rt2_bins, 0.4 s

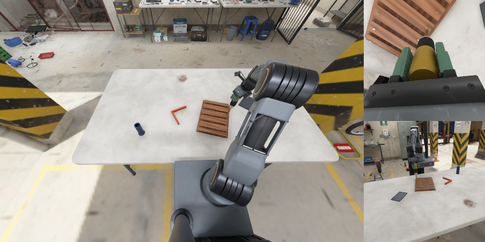R 541 -190 226, 21 13 -97, 47 -88 -1, 38. Base. Camera 11 164 773, 55 -2 -83, -3 -100 0

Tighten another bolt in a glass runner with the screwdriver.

0 128 128 127 127 128 128 180 128 128 128
